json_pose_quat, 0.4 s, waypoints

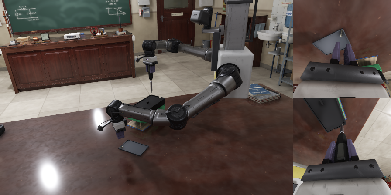R 530 -44 313, 0 0 -100, 79 -62 0, 29. L 624 444 89, -4 -6 -100, 57 -82 2, 14. Base. Camera 233 1435 779, 20 -89 -41, -98 -20 -6
{"right": {"position": [0.530, -0.044, 0.313], "rotation": [0.002, -0.900, -0.436, 0.000], "gripper": 0.029}, "left": {"position": [0.624, 0.444, 0.089], "rotation": [0.020, 0.955, 0.295, -0.029], "gripper": 0.014}, "base": [0.000, 0.000, 0.000]}

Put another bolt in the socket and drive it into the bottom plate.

{"right": {"position": [0.535, -0.050, 0.295], "rotation": [0.002, -0.900, -0.436, -0.001], "gripper": 0.000}, "left": {"position": [0.639, 0.456, 0.063], "rotation": [-0.007, 0.962, 0.273, 0.001]}}
